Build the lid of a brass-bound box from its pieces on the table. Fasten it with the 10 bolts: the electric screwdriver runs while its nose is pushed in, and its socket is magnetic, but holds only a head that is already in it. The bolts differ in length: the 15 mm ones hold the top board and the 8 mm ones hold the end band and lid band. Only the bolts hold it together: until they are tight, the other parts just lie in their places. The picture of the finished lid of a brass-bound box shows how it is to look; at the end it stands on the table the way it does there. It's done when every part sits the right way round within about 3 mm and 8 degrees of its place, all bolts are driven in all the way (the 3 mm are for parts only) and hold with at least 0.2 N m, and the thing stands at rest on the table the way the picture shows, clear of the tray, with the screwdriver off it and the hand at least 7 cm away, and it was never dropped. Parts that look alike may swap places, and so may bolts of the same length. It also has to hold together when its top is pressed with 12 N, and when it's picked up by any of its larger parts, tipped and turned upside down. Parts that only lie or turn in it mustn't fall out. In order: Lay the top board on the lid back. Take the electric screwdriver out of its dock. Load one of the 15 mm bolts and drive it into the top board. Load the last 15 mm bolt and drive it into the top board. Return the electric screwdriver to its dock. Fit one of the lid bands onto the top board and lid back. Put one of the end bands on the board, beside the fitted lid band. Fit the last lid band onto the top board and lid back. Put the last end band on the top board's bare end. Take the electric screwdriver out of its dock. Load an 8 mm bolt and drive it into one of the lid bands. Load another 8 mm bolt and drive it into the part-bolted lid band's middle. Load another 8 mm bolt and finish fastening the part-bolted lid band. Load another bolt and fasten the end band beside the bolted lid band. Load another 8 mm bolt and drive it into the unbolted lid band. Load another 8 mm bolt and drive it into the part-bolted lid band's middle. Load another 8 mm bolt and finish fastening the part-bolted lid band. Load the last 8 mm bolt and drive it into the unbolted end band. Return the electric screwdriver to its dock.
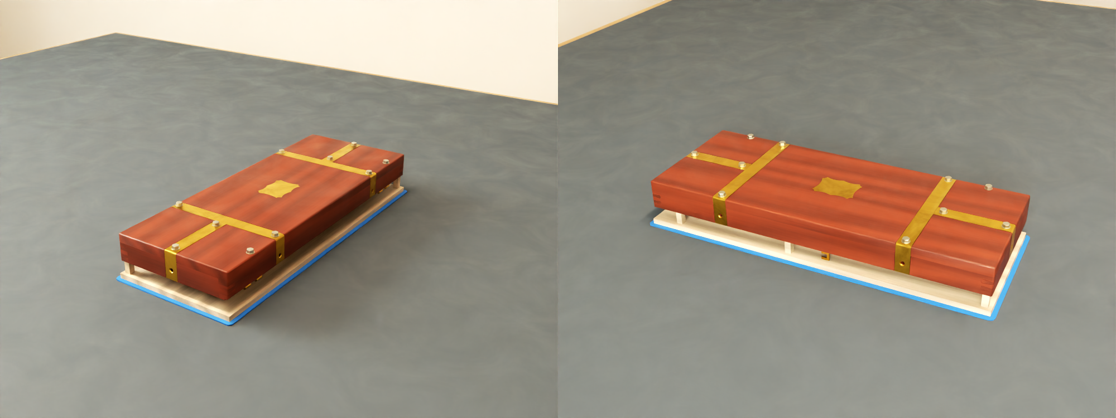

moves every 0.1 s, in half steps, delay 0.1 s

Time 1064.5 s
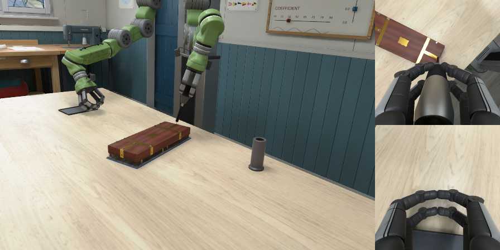C519 R403595583548581466442500418000t518494630i518505630m482506630r482493630e416522664 L505558525472596508512496599011t519513645i518486645m482488644r482511644e515514595

Li507526486m507522489r507476486
Li507526486m507522489r507476487
Li507526486m507522489r507476487
Li507526486m507522489r507476487
Li507526486m507522489r507476486
Li507526486m507522489r507476486
Li507526486m507522489r507476486
Li507526486m507522489r507476487
Li507526486m507522489r507476487
Li507526486m507522489r507476486
Li507526486m507522489r507476486
Li507526486m507522489r507476486
Li507526486m507522489r507476487
Li507526486m507522489r507476487
Li507526486m507522489r507476486
Li507526486m507522489r507476486
Li507526486m507522489r507476486
Li507526486m507522489r507476487
Li507526486m507522489r507476487
Li507526486m507522489r507476486
Li507526486m507522489r507476486
Li507526486m507522489r507476486
Li507526486m507522489r507476487
Li507526486m507522489r507476487
Li507526486m507522489r507476486
Li507526486m507522489r507476486
Li507526486m507522489r507476486
Li507526486m507522489r507476487
Li507526486m507522489r507476487
Li507526486m507522489r507476486
L500496503i507526486m507522489r507476486
L502500501i507526486m507522489r507476486e500494497
L500504500i507526486m507522489r507476487
L502504501i507526486m507522489r507476487
Li507526486m507522489r507476486e500494500
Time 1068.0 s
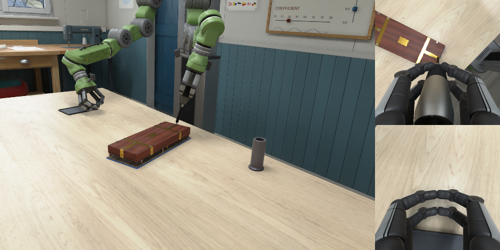C519 R403595583548581466442500418000t518494630i518505630m482506630r482493630e416522664 L505559524472596508512495599011t519513645i518486645m482488644r482511644e515514595

Re498502499 L502500504i507526486m507523489r507476487
L503500503i507526486m507523489r507476486
L504498501i507526486m507522489r507476486
L497494503498500496500i507526486m507523489r507476487
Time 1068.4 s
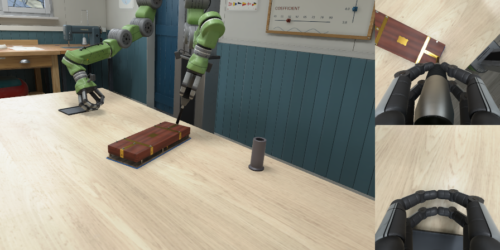C519 R403595583548581466442500418000t518494630i518505630m482506630r482493630e416522664 L505561524472596508512495599011t519513645i518486645m482488644r482511644e516513595

L486492509495500488500i507526486m507523489r507476487
L473488513491500479500i507526486m507523488r507476486
L466490515490500475500i507526486m507523488r507476486
L466492515490500475500i507526486m507523488r507476486
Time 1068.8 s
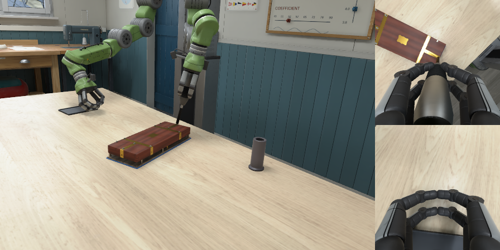C519 R403595583548581466442500418000t518494630i518505630m482506630r482493630e416522664 L503560525480598505512498599011t519513644i518486645m482488644r482511644e513514598

L470494516491500477500i507526486m507523488r507476486
L478496513492500482500i507526486m507523489r507476487
L489496506i507526486m507523489r507476487
Li507526486m507523489r507476487
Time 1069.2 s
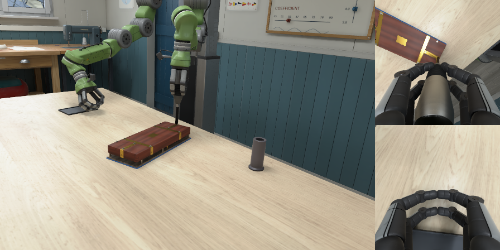C519 R403595583548581466442500418000t518494630i518505630m482506630r482493630e416522664 L497559528497600498511503599011t519513645i518486645m482488644r482511644e508517603

Li507526486m507523489r507476487
L500496503500500500500i507526486m507523489r507476487
Li507526486m507523488r507476486
Li507526486m507523488r507476486
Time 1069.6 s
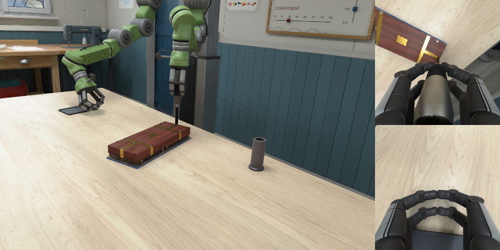C519 R403595583548581466442500418000t518494630i518505630m482506630r482493630e416522664 L497559528498600497511503599011t519513645i518486645m482488644r482511644e507517603

Li507526486m507523488r507476486
Li507526486m507523489r507476487
Li507526486m507523489r507476487
Li507526486m507523489r507476487
Li507526486m507523488r507476486
Li507526486m507523488r507476486
Li507526486m507523489r507476487
Li507526486m507523489r507476487
Lt498483492i507526486m507523489r507476487
Li507526486m507523488r507476486
Li507526486m507523488r507476486
Li507526486m507523488r507476486
Li507526486m507523489r507476487
Li507526486m507523489r507476487
Li507526487m507523489r507476487
Li507526486m507523488r507476486
Li507526486m507523488r507476486
Li507526486m507523489r507476487
Li507526486m507523489r507476487
Li507526486m507523489r507476487
Li507526486m507523488r507476486
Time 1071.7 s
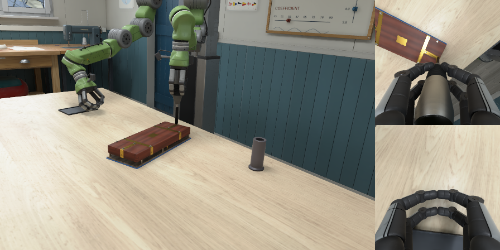C519 R403595583548581466442500418000t518494630i518505630m482506630r482493630e416522664 L497559528498600497512503599011t519513645i518486645m482488644r482511644e507517603

Li507526486m507523488r507476486
Li507526486m507523488r507476486
Li507526486m507523489r507476487
Li507526486m507523489r507476487
Li507526486m507523489r507476487
Li507526486m507523488r507476486
L500500503i507526486m507523488r507476486
L500502503i507526486m507523488r507476486
L502506504i507526487m507523489r507476487
Li507526487m507523489r507476487
L500504503i507526487m507523489r507476487
L499506502i507526487m507523489r507476487
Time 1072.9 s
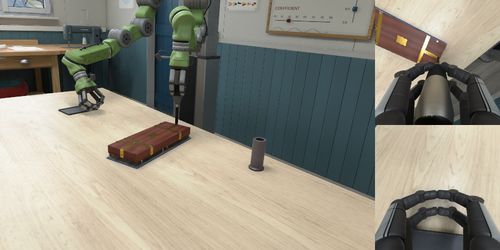C519 R403595583548581466442500418000t518494630i518505630m482506630r482493630e416522664 L497560528498600497512503599011t519513645i518486645m482488644r482511644e508518603

Li507526487m507523489r507476487
Li507526487m507523489r507476487
L502504504i507526486m507523489r507476487
L502506504i507526486m507523489r507476487
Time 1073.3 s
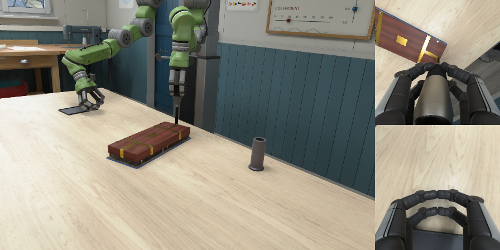C519 R403595583548581466442500418000t518494630i518505630m482506630r482493630e416522664 L497560527498600497511503599011t519513645i518486645m482488644r482511644e507518603

Li507526487m507523489r507476487
L500506506i507526487m507523489r507476487
Li507526487m507523489r507476487
L499506504i507526487m507523489r507476487
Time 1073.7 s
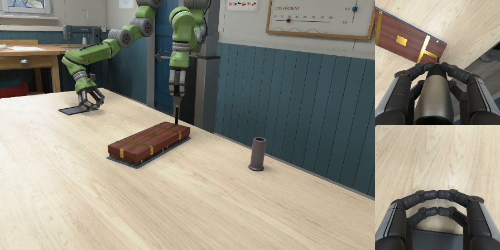C519 R403595583548581466442500418000t518494630i518505630m482506630r482493630e416522664 L497560528498600497512503599011t519513645i518486645m482488644r482511644e508518603

Li507526487m507523489r507476487
L499506502i507526486m507523489r507476487
Li507526486m507523489r507476487
L500506503i507526486m507523489r507476487
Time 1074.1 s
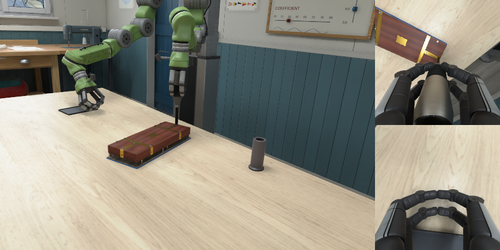C519 R403595583548581466442500418000t518494630i518505630m482506630r482493630e416522664 L497560527498600497511503599011t519513645i518486645m482488644r482511644e507518603

L502506504i507526486m507523489r507476487
Li507526487m507523489r507476487
Li507526487m507523489r507476487
Li507526487m507523489r507476487
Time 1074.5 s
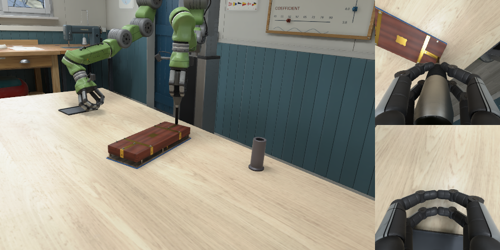C519 R403595583548581466442500418000t518494630i518505630m482506630r482493630e416522664 L497560528498600497511503599011t519513645i518486645m482488644r482511644e507518603

Li507526486m507523488r507476487
L499506504i507526486m507523488r507476487
Li507526487m507523489r507476487
Li507526486m507523489r507476487
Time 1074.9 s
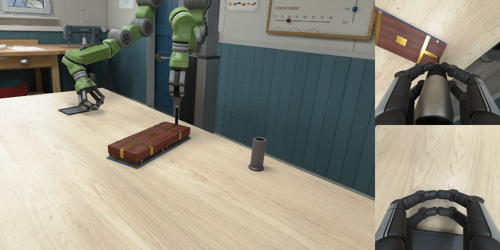C519 R403595583548581466442500418000t518494630i518505630m482506630r482493630e416522664 L497561528498600497511503599011t519513645i518486645m482488644r482511644e508518603

L500506503i507526486m507523489r507476487
L500506503501502498500i507526486m507523489r507476487
Li507526486m507523489r507476487
L500506503500500497500i507526487m507523489r507476487
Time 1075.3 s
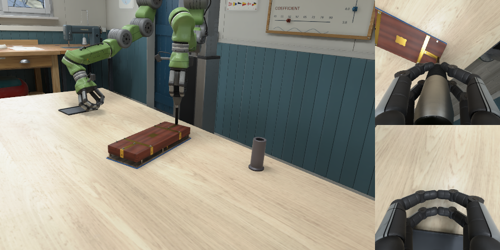C519 R403595583548581466442500418000t518494630i518505630m482506630r482493630e416522664 L497561528498600497512503599011t519513645i518486645m482488644r482511644e507518603

Li507525487m507523489r507476487
L500506506503500497500i507526487m507523489r507476487
Li507526486m507523488r507476487
Li507525487m507523489r507476487
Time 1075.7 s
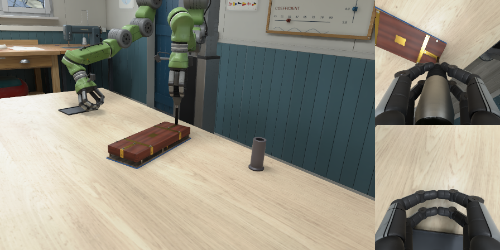C519 R403595583548581466442500418000t518494630i518505630m482506630r482493630e416522664 L496561528500600498512502599011t519513645i518486645m482488644r482511644e507518603

Li507525487m507523489r507476487
L502506504i507525487m507523489r507476487
Lt499483492i500526487m500523488r500476488
hold
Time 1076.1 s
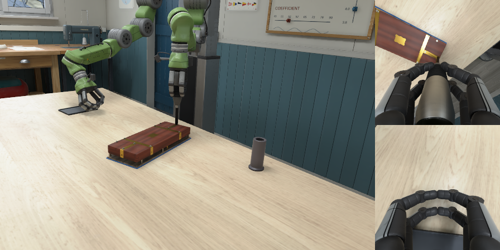C519 R403595583548581466442500418000t518494630i518505630m482506630r482493630e416522664 L497561528500600498512502599010t519513644i518486645m482489644r482512644e507518602

L500508503
hold
hold
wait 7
Le501428517
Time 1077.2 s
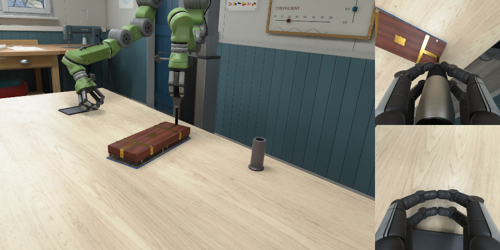C519 R403595583548581466442500418000t518494630i518505630m482506630r482493630e416522664 L497561528500600498512502599010t520513644i518486645m482489644r482512644e507518602

Re498500499
L502504504498500499500
L500502506
L500494503
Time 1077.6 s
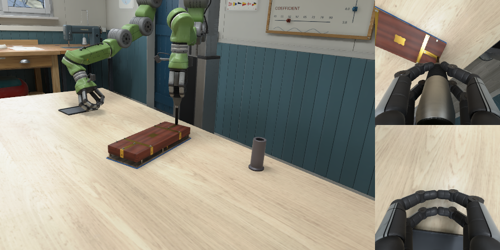C519 R403595583548581466442500418000t518494630i518505630m482506630r482493630e416523664 L497561528500600498512502599010t520512644i518486645m482489644r482512644e507509604

L502490501
L502486501e498504496
L500482503
L500482503
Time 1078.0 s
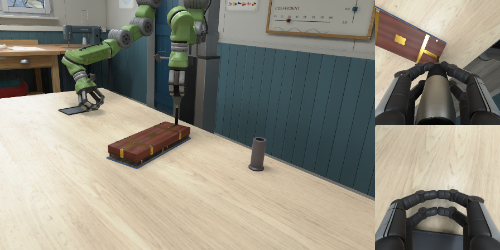C519 R403595583548581466442500418000t518494630i518505630m482506630r482493630e416523665 L497560527500600499512501599010t521512644i518486645m482489644r482512644e507509604

hold
hold
hold
hold
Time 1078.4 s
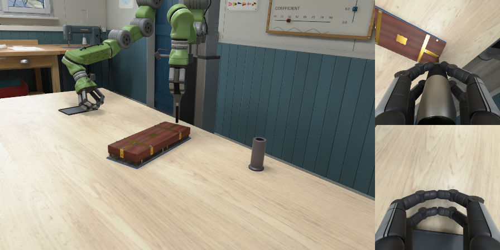C519 R403595583548581466442500418000t518494630i518505630m482506630r482493630e416523665 L497558527500600498512502599010t521512644i518486645m482489644r482512644e507509604

hold
R502498504
hold
hold
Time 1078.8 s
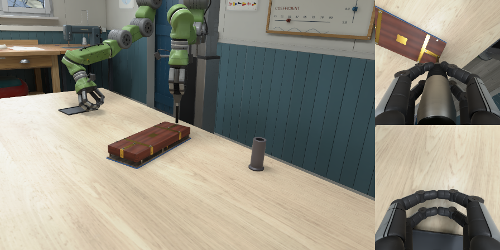C519 R403595583548581466442500418000t518494630i518505630m482506630r482493630e416523665 L497558527501600498512502599010t521512644i518486645m482489644r482512644e507509604

hold
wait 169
R500494503 L500492503
R500488503 L502488504e498506496
R500480503e498488499 L500482503
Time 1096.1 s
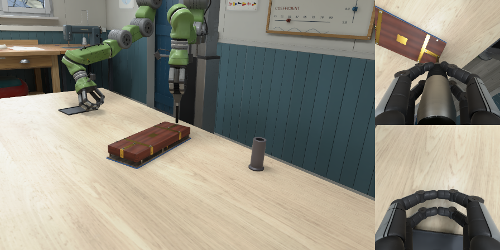C519 R403594583548581466442500418000t518494630i518505630m482506630r482493630e416523665 L497558527500600498512502599010t521512644i518486645m482489644r482512644e507509604

R500474503 L500478503e498500493
R500472503 L500480503i500526486
R500480506 L500488506
R499484502 L500488503
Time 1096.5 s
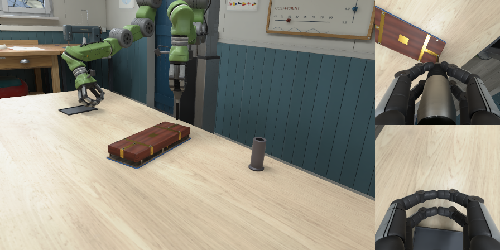C519 R403590583548581466442500418000t518494630i518505630m482506630r482493630e416522666 L497555527501600498512502599010t521512644i518486645m482489644r482512644e507509603

Le498506496
Re495494496
hold
R500496503
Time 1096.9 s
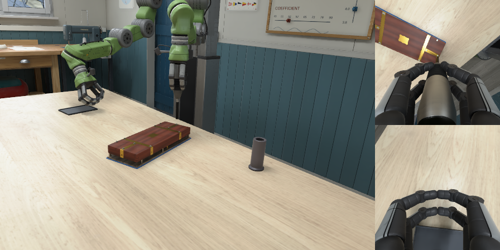C519 R403588583548581466442500418000t518494630i518505630m482506630r482493630e416521666 L497554527500600498512502599010t521512644i518486645m482489644r482512644e507510603

hold
hold
hold
B502505500
B507516500
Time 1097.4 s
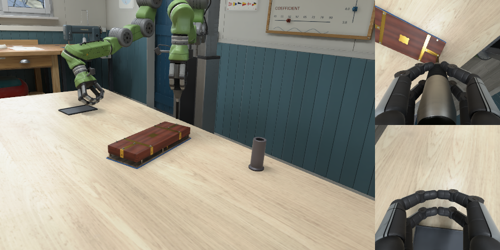C519 R403589583548581466442500418000t518494630i518505630m482506630r482493630e416521666 L497554527500600498512502599010t521512644i518486645m482489644r482512644e507510603

B512530500
B516541500
B519546500
B520547500
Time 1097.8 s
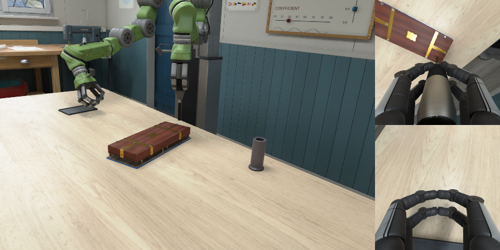C519 R406588573548580466442500418000t518494630i518505630m482506630r482493630e420521654 L500553517501600498512502599010t521512644i518486645m482489644r482512644e511510591

B517542500
B513532500
B507518500
hold
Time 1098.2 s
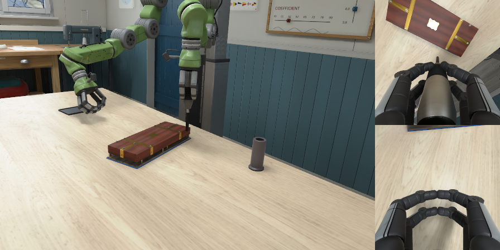C519 R413589552548581467442500418000t518494630i518505630m482506630r482493630e426521636 L507555496500600499512501599010t521512644i518486645m482489644r482512644e517509573

hold
hold
hold
hold
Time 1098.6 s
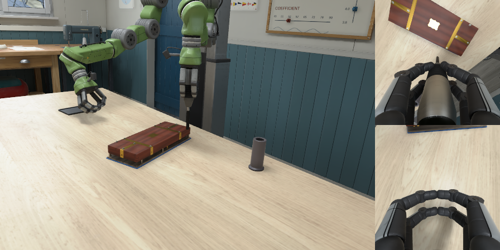C519 R413588553548581466442500418000t518494630i518505630m482506630r482493630e427521635 L507553497501600498512502599010t521512644i518486645m482489644r482512644e517509572

hold
hold
hold
hold
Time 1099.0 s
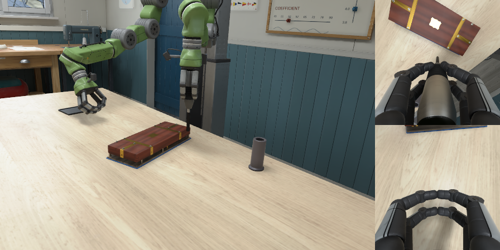C519 R413589551548581466442500418000t518494630i518505630m482506630r482493630e427521634 L507555495500600498512502599010t521512644i518486645m482489644r482512644e517510571

hold
hold
hold
hold
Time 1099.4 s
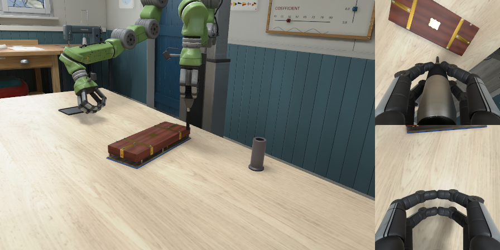C519 R413588552548581466442500418000t518494630i518505630m482506630r482493630e427521634 L507554496501600498512502599010t521512644i518486645m482489644r482512644e517510571

hold
hold
hold
hold
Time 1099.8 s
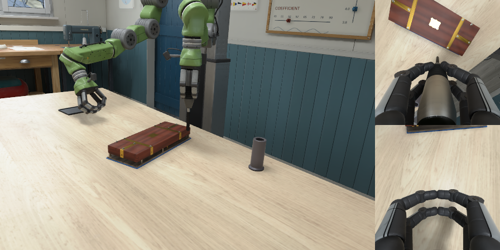C519 R413589552548581466442500418000t518494630i518505630m482506630r482493630e427521634 L507554496500600498512502599010t521512644i518486645m482489644r482512644e517510571

hold
hold
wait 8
L502492501
L504484495
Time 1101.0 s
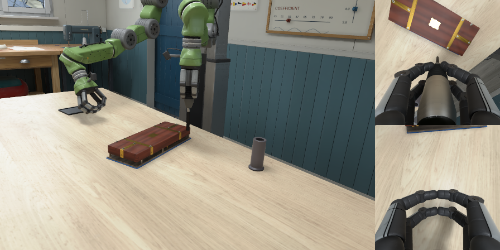C519 R413589552548581466442500418000t518494630i518505630m482506630r482493630e427521634 L507554496500600498512502599010t521512644i518486645m482489644r482512644e517510571

L509470487500498500500
L515450473500496500500
L521432463500496500500
L528422453500496500500e506452444
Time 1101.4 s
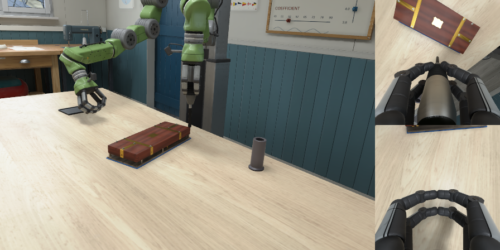C519 R413589552548581466442500418000t518494630i518505630m482506630r482493630e427521634 L509549492501600499510501599010t521512644i518486645m482489644r482512644e518505567

L533420449499494502500
L540424447497494500500
L549434450498492499500
L560448452500492500500
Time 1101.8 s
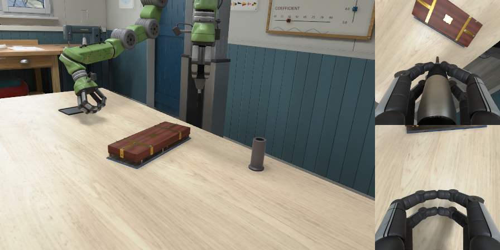C519 R413589552548581466442500418000t518494630i518505630m482506630r482493630e427521634 L516533481500600499507501600010t521512644i518486645m482489644r482512644e520494555

L572464454499490502500
L582480454497488500500
L589492455497488500500
L589500458497488500500e542498452
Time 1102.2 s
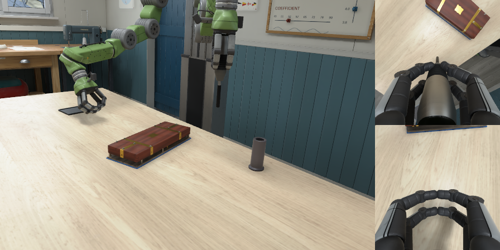C519 R413589552548581466442500418000t518494630i518505630m482506630r482493630e427521634 L531526470500600500499500600010t521512644i518486645m482489644r482512644e526485544

L587506464498486499500
L581520477498486499500
L572534491497488500500
L560554507497490500500
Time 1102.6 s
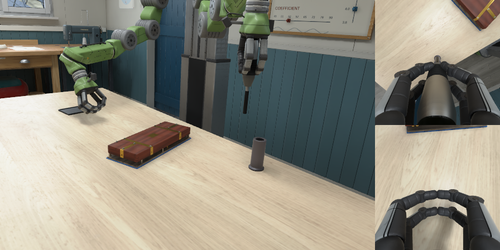C519 R413588552548581466442500418000t518494630i518505630m482506630r482493630e427522635 L549528461499600500489500599010t521512644i518486645m482489644r482512644e535484535

L547560517496492499500
L532554518498494499500
L519540514498496499500
L508522509498498499500
